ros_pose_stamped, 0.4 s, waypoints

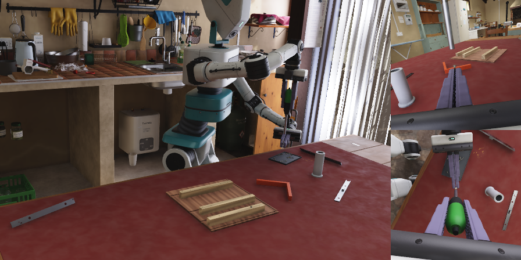R 427 -97 281, 0 -1 -100, 97 -22 1, 30. L 428 -88 98, 0 -100 -6, -100 0 0, 2. Base. Camera 589 -1949 702, -29 91 -29, 95 31 5
right_pose: {position: {x: 0.4272, y: -0.0967, z: 0.2814}, orientation: {x: 0.782, y: 0.623, z: 0.000, w: 0.004}}
right_gripper: {position: 0.0301}
left_pose: {position: {x: 0.4280, y: -0.0883, z: 0.0984}, orientation: {x: 0.515, y: -0.513, z: 0.485, w: 0.487}}
left_gripper: {position: 0.0021}
base: {forward: 0.0000, left: 0.0000, turn_left: 0.000}

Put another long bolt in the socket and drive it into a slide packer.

right_pose: {position: {x: 0.4269, y: -0.0963, z: 0.2569}, orientation: {x: 0.782, y: 0.623, z: 0.000, w: 0.006}}
right_gripper: {position: 0.0000}
left_pose: {position: {x: 0.4279, y: -0.0883, z: 0.0984}, orientation: {x: 0.515, y: -0.513, z: 0.485, w: 0.487}}
left_gripper: {position: 0.0045}
base: {forward: -0.0001, left: 0.0000, turn_left: 0.000}
